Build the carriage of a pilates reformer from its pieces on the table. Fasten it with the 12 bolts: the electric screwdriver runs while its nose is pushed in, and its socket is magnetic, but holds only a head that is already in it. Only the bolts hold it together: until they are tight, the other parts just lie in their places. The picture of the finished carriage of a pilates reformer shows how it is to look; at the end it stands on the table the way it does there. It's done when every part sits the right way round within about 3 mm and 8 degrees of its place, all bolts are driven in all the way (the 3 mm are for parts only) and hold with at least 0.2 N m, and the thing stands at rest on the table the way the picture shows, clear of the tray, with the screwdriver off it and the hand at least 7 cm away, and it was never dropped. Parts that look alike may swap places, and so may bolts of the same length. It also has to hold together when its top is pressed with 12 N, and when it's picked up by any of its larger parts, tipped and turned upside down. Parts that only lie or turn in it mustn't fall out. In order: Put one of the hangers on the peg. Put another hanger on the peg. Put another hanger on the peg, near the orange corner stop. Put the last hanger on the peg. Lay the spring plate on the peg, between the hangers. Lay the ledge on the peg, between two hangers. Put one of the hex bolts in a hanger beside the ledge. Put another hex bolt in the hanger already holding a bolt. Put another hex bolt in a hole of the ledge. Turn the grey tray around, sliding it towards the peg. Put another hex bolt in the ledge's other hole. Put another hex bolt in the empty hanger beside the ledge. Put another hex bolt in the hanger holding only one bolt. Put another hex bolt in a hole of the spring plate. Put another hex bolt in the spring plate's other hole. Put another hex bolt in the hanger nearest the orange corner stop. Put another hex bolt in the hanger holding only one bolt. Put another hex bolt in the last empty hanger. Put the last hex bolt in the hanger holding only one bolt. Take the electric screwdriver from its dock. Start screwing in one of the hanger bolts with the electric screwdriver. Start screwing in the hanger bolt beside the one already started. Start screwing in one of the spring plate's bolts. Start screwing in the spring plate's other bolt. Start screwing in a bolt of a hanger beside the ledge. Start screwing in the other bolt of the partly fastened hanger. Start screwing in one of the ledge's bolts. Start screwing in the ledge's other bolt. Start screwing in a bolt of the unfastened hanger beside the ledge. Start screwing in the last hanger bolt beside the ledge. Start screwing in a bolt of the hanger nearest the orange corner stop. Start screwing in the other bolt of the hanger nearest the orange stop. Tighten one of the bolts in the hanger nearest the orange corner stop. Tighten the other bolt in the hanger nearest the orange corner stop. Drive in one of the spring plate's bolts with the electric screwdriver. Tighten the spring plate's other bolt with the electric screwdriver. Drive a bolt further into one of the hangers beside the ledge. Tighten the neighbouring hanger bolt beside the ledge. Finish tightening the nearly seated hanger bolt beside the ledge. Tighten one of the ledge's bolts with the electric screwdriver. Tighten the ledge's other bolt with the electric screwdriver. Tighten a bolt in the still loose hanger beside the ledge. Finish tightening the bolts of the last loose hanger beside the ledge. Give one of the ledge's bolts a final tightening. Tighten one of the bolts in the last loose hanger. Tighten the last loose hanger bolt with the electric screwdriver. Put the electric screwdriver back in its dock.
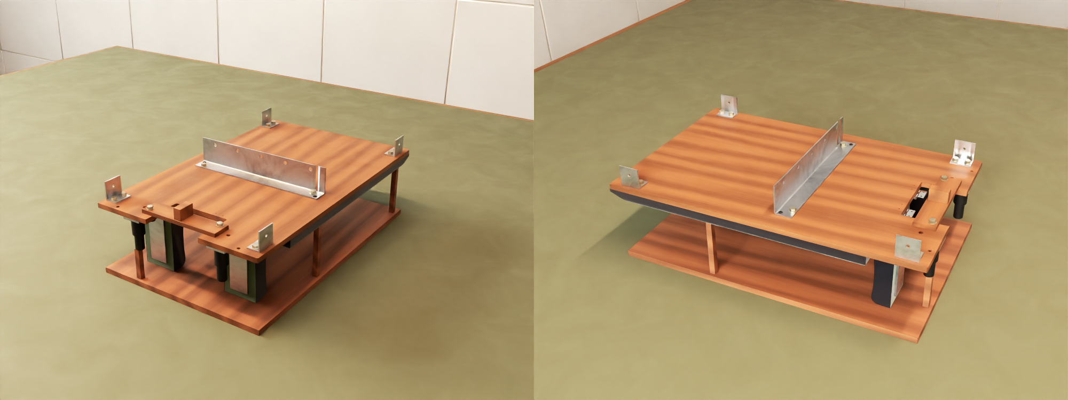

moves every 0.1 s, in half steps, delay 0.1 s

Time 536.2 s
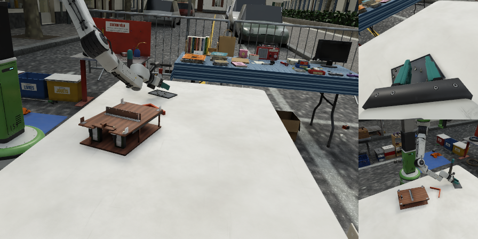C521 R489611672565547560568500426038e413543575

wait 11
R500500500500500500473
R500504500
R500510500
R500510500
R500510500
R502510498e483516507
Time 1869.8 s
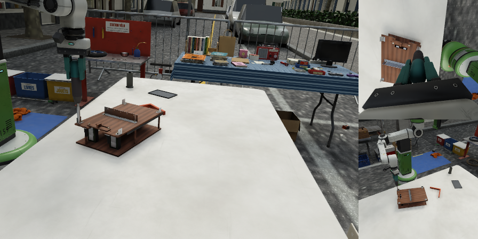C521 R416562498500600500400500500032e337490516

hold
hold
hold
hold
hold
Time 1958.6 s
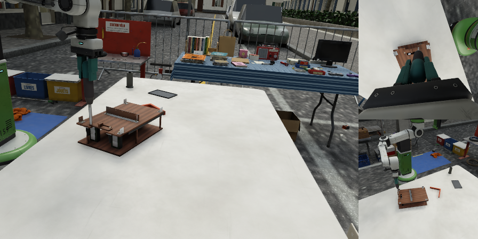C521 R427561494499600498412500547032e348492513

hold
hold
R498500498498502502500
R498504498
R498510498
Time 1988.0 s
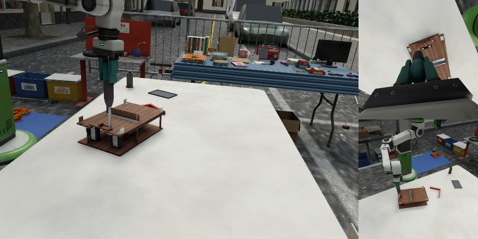C521 R445560489498600497419500559032e368490512

R500512500
hold
hold
hold
R498500500
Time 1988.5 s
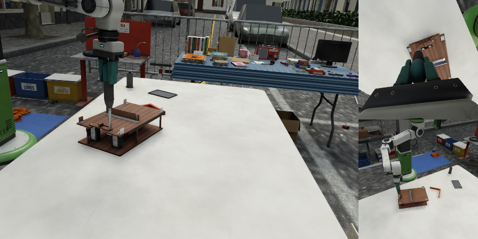C521 R446561489498600497419500559032e368491512

R498494500
R498494500
hold
R500500500
R500506500
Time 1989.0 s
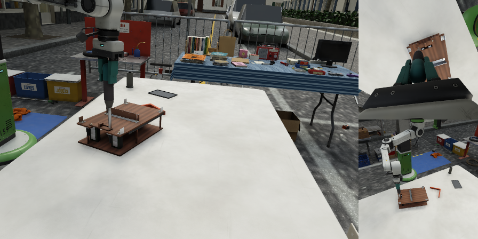C521 R445560489499600498419500559032e367491512

R498510500
hold
hold
hold
R498500500
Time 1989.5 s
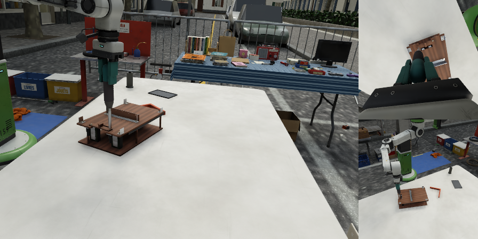C521 R445561489499600498419500559032e367491512

R498494500
R498492500
hold
R498500500
R498506500
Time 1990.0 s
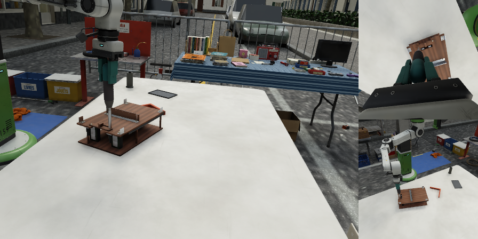C521 R445560489499600498419500559032e367491512

R500508500
R500508500
hold
hold
R498500500
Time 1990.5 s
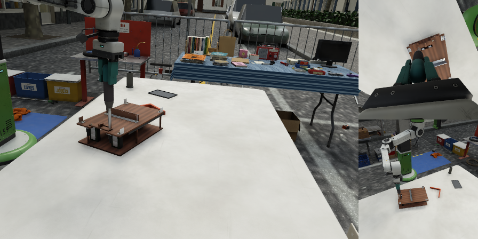C521 R445561489498600498419500559032e368491512

R498492500
R498490500
hold
hold
R500496500
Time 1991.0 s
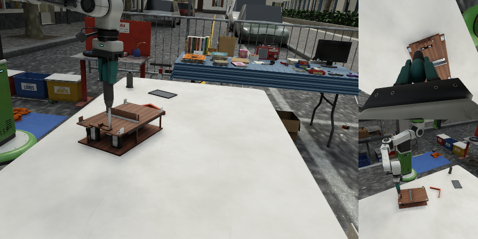C521 R445560489499600498419500559032e367491512

hold
hold
hold
hold
hold
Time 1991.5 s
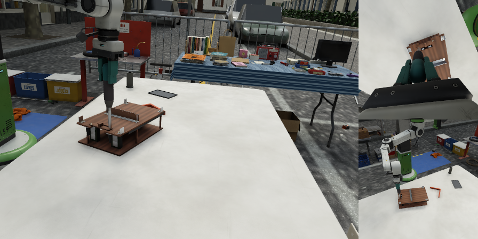C521 R445560489498600498419500559032e367491512

hold
hold
hold
R500498500
R500500502
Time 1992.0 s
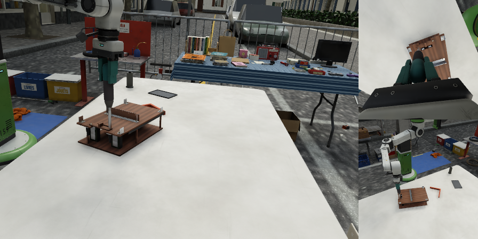C521 R445560489498600498419500559032e367491512

R502506502
R502510502
R500510502
hold
R500500502
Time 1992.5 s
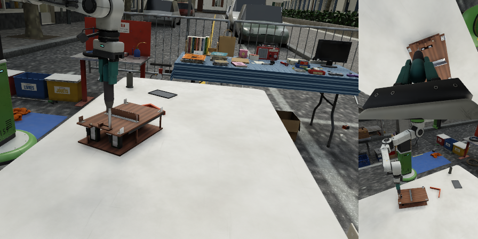C521 R445561489498600497419500559032e368491512

R500494502
R500494502
hold
hold
hold
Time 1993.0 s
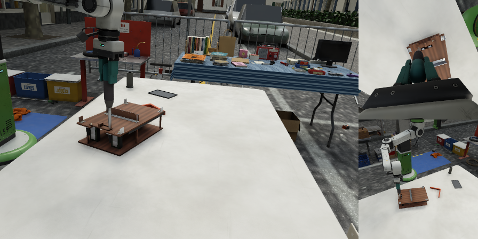C521 R445560489498600497419500559032e368491512

hold
hold
hold
hold
hold
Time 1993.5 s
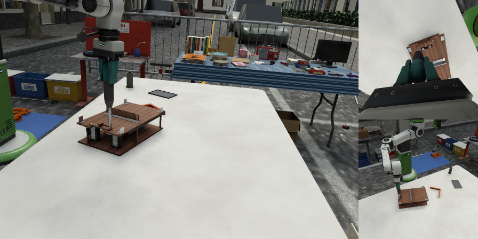C521 R445560489498600497419500559032e368490512

hold
hold
hold
hold
R500500500
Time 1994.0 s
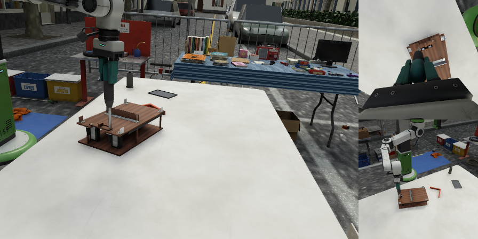C521 R445560489498600497419500559032e368490512

R500502500
R500506500
R500512502
R500512502
hold
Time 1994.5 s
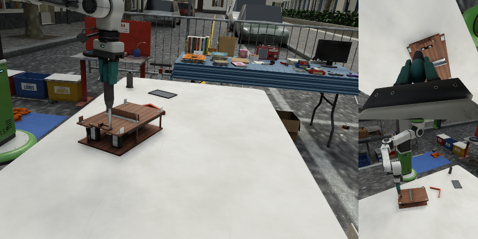C521 R446561489498600497419500559032e368491512

R500502500
R500496500
R500494502
hold
hold
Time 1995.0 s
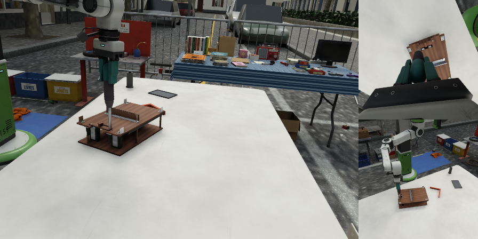C521 R446560489498600497419500559032e368490512

R500498500
hold
hold
hold
R500498500
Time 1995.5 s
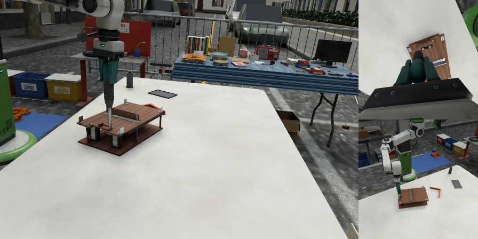C521 R446560489498600497419500559032e368490512

hold
hold
hold
hold
hold
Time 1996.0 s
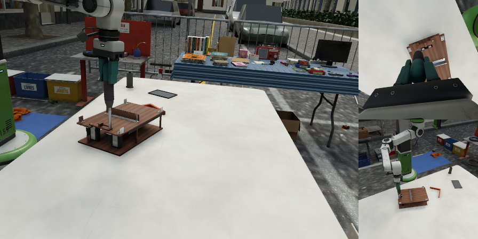C521 R446560489498600497419500559032e368490512

hold
R500500500
R498502500
R498508500
R498512498
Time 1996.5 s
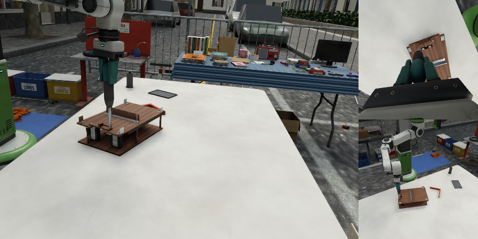C521 R445561489498600497419500559032e368491512

hold
hold
R498498500
R498492502
R498492502
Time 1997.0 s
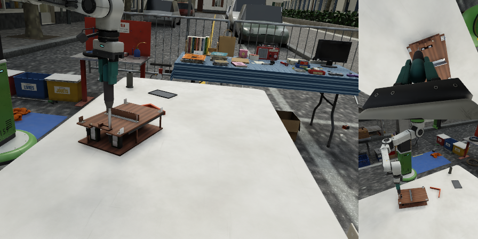C521 R445561489498600498419500559032e368491512

R500494500
hold
hold
hold
R498496500
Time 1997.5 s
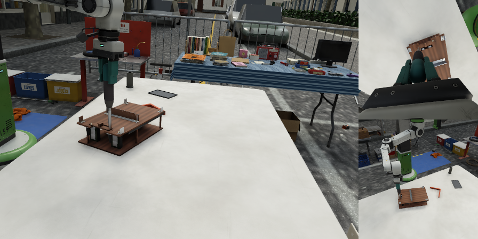C521 R445561489498600498419500559032e367491512

hold
hold
hold
hold
hold
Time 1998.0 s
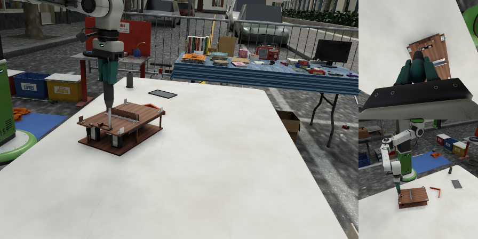C521 R445560489498600498419500559032e367491512

hold
hold
R500498500
R500500500
R500504500
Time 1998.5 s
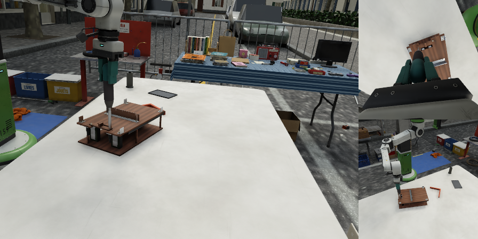C521 R445560489498600498419500559032e367491512

R500510502
R500512502
hold
R500502500
R500494500
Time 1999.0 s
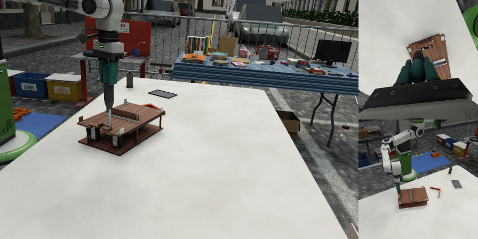C521 R445561489498600497419500559032e368491512

R500492500
hold
R498494500
hold
hold
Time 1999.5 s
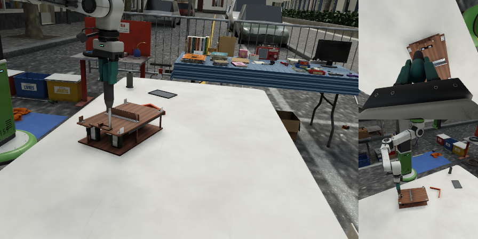C521 R445561489498600498419500559032e367491512

R500496500
hold
hold
hold
hold
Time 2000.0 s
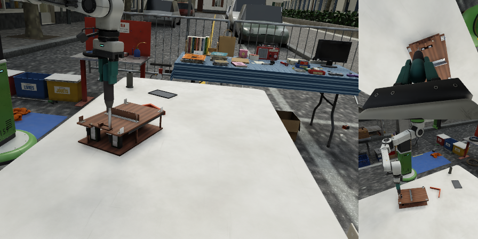C521 R445561489498600498419500559032e367491512

hold
hold
hold
hold
hold
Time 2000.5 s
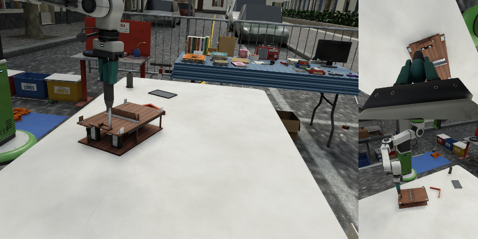C521 R445561489498600498419500559032e367491512

R500498502
hold
hold
hold
hold
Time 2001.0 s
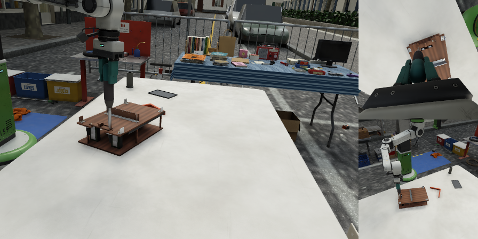C521 R445561489498600497419500559032e367491512

hold
hold
hold
hold
hold
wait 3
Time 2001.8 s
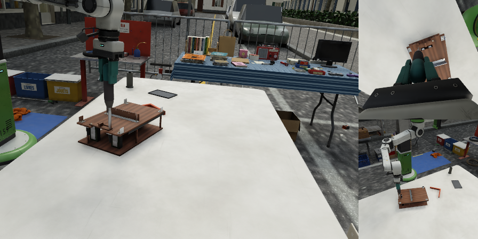C521 R445561489498600497419500559032e367491512

R498500502
R498502502
R498508502
R500512500
R500510500
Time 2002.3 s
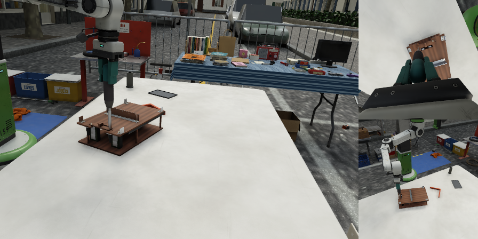C521 R445561489498600497419501559032e367491512

hold
R498498502
R498492502
R498494502
hold
